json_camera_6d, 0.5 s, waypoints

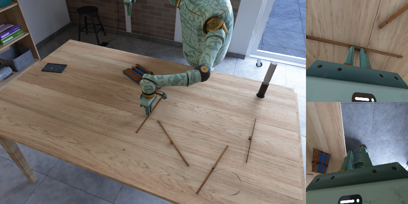R -171 -649 1698, -1 73 68, 14 -67 73, 27. L -23 53 1308, -1 73 68, -44 61 -66, 17. Base. Camera 948, 1 -73 -68
{"right": {"position": [-0.171, -0.649, 1.698], "rotation": [-0.990, -0.106, 0.097, 0.143, -0.672, 0.726], "gripper": 0.027}, "left": {"position": [-0.023, 0.053, 1.308], "rotation": [0.896, 0.308, -0.320, -0.444, 0.607, -0.659], "gripper": 0.017}, "base": [0.000, 0.000, 0.000]}

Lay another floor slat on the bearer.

{"right": {"position": [-0.171, -0.649, 1.698], "rotation": [-0.990, -0.105, 0.097, 0.142, -0.670, 0.728], "gripper": 0.027}, "left": {"position": [-0.025, 0.015, 1.297], "rotation": [0.844, 0.372, -0.387, -0.537, 0.570, -0.622], "gripper": 0.000}, "base": [0.000, 0.000, 0.000]}
